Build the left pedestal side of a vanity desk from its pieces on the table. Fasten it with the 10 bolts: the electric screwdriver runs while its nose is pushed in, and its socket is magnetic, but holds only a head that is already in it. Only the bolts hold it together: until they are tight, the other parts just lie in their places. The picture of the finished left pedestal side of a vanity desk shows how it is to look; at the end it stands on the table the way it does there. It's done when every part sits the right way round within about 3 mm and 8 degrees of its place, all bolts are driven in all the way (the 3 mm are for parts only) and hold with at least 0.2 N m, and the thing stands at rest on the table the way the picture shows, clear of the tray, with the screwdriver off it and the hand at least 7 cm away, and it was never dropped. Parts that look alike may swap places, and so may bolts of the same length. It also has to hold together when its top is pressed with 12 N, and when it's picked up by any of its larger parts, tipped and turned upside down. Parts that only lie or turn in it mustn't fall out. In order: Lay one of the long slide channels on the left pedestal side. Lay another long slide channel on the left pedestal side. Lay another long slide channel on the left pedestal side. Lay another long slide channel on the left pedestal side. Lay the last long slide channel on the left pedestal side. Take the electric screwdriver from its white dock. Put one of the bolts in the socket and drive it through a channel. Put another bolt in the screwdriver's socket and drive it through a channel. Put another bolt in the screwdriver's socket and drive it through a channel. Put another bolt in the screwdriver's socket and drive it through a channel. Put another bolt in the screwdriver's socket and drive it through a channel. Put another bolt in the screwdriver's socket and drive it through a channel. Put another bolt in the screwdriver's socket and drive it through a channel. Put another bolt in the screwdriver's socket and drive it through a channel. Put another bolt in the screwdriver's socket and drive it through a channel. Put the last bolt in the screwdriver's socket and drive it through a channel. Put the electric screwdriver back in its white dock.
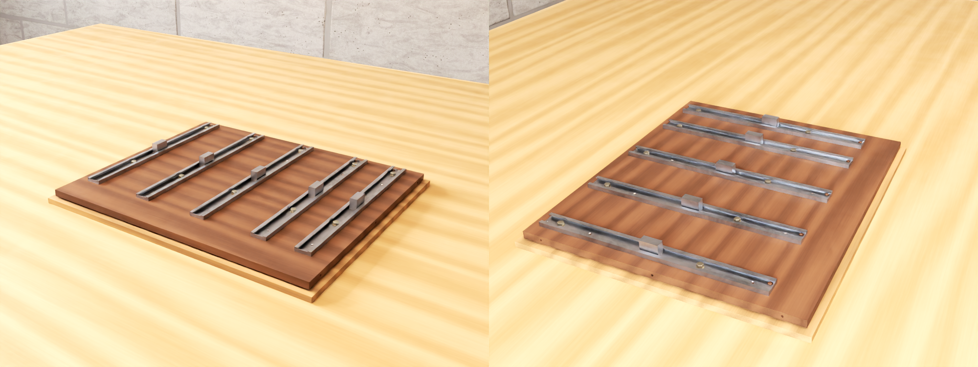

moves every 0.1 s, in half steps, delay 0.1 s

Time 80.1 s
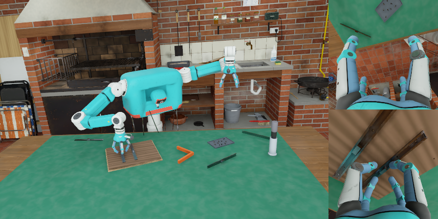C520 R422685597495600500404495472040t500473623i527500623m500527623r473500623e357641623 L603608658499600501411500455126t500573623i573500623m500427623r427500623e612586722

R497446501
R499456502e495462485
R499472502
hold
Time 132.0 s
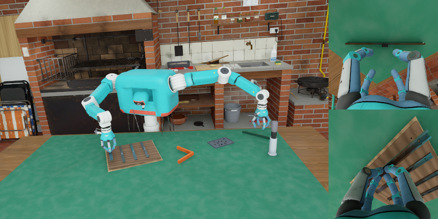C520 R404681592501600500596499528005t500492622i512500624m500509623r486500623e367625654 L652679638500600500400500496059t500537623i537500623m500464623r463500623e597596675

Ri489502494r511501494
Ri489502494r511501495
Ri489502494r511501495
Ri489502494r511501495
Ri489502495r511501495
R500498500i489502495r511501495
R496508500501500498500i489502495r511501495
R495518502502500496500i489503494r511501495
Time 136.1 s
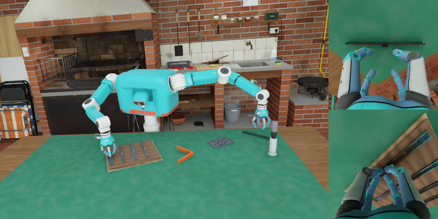C520 R404689592504600501596496528005t500492622i512500624m500509623r486500623e367629655 L652679638500600500400500496059t500537623i537500623m500464623r463500623e597596675

Ri489503495r511501495
Ri489503495r511501495
Ri489503495r511501495
Ri489503494r511501495
Ri489503494r511501495
Ri489503494r511501495
Ri489503495r511501495
Ri489503495r511501495
Ri489503495r511501495
Ri489503494r511501495
Ri489503494r511501495
Ri489503494r511501495
Ri489503495r511501495
Ri489503495r511501495
Ri489503495r511501495
Ri489503494r511501495
Ri489503494r511501495
Ri489503494r511501495
Ri489503495r511501495
Ri489503495r511501495
Ri489503495r511501495
Ri489503494r511501495
Ri489503494r511501495
Ri489503494r511501495
Ri489503495r511501495
Ri489503495r511501495
Ri489503495r511501495
Ri489503494r511501495
Ri489503494r511501495
Ri489503494r511501495
Ri489503495r511501495
Ri489503495r511501495
Ri489503495r511501495
Ri489503494r511501495
Ri489503494r511501495
Ri489503494r511501495
Ri489503495r511501495
Ri489503495m500496498r511501495
Ri489503495r511501495
Ri489503494r511501494
Ri489503494r511501494
Ri489503494r511501494
Ri489503494r511501495
Ri489503495r511501495
Ri489503495r511501495
Ri489503495r511501495
Ri489503494r511501495
Ri489503494r511501495
Ri489503494r511501495
Ri489503495r511501495
Ri489503495r511501495
Ri489503495r511501495
Ri489503494r511501495
Ri489503494r511501495
Ri489503494r511501495
Ri489503495r511501495
Ri489503495r511501495
Ri489503495r511501495
Ri489503494r511501495
Ri489503494r511501495
Ri489503494r511501495
Ri489503495r511501495
Ri489503495r511501495
Ri489503495r511501495
Ri489503494r511501495
Ri489503494r511501495
Ri489503494r511501495
Ri489503495r511501495
Ri489503495r511501495
Ri489503495r511501495
Ri489503495r511501495
Ri489503494r511501495
Ri489503494r511501495
Ri489503494r511501495
Ri489503495r511501495
Ri489503495r511501495
Ri489503495r511501495
Ri489503495r511501495
Ri489503494r511501495
Ri489503494r511501495
Ri489503494r511501495
Ri489503495r511501495
Ri489503495r511501495
Ri489503495r511501495
Ri489503495r511501495
Ri489503494r511501495
Ri489503494r511501495
Ri489503494r511501495
Ri489503495r511501495
Ri489503495r511501495
Ri489503495r511501495
Ri489503495r511501495
Ri489503494r511501495
Ri489503494r511501495
Ri489503494r511501495
Ri489503495r511501495
Ri489503495r511501495
Ri489503495r511501495
Ri489503495r511501495
Ri489503495r511501495
Ri489503494r511501495
Ri489503494r511501495
Ri489503494r511501495
Ri489503495r511501495
Ri489503495r511501495
Ri489503495r511501495
Ri489503495r511501495
Ri489503495r511501495
Ri489503494r511501495
Ri489503494r511501495
Ri489503494r511501495
Ri489503495r511501495
Ri489503495r511501495
Ri489503495r511501495
Ri489503495r511501495
Ri489503495r511501495
Rt500502499i492502496m500497498r508501496
Rt500501500i498501499m500499500r502500499
R500500500t500499500i501500500m500501500r499500500
Rt500497500i502500500m500503500r498500500
Rt500496500i503500500m500504500r497500500
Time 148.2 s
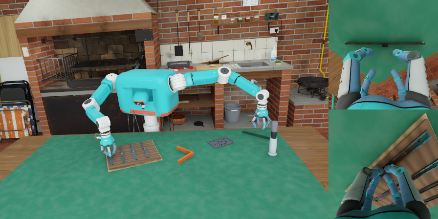C520 R403689592504600501596496528005t500492622i513500624m500510623r485500624e367629655 L652679638500600500400500496059t500537623i537500623m500464623r463500623e597595675

Rt500494500i505500500m500506500r496500500
Rt500484500i514500499m500514500r488500499
Rt500484501i517500499m500514501r487500500
Rt500489501i516500499
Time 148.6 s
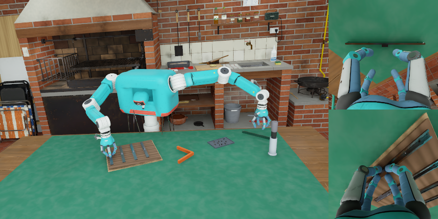C520 R404689592504600501596496528018t500484622i517500623m500516623r481500623e367629655 L652679638500600500400500496059t500537623i537500623m500464623r463500623e597596675

Ri511500499m500506500r495500500
Ri504500500
Ri497500501r498500500
R500494500i495500501
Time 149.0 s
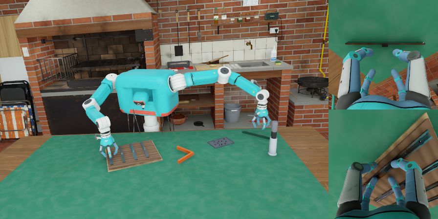C520 R404689592504600501596496528040t500473623i532500622m500526623r472500623e367630655 L652679638500600500400500496059t500537623i537500623m500464623r463500623e597596675

R500490500r499500500
R500480500i496500500r502500500
R497464503i498500500r503500500
R489452506t500495500i505500500m500506500r497500500
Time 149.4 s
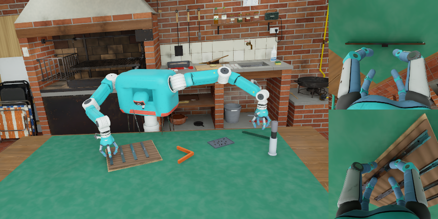C520 R403687592504600500596496528041t500473623i527500623m500527623r471500623e367629655 L652679638500600500400500496059t500537623i537500623m500464623r463500623e597596675

R470448516t500490500i510500500m500510500r492500500
R449452524
R428460533501500503500r494500500
R415468538
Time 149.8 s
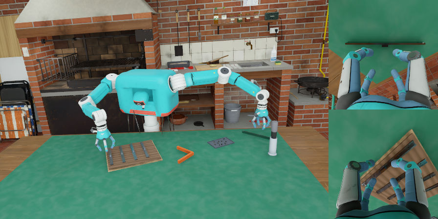C520 R397677595504600500596496528056t500465624i534500623m500534623r466500623e359625657 L652679638500600500400500496059t500537623i537500623m500464623r463500623e597596675

R408474540
R406476539499500502500e429482551
R407474541
R408472544
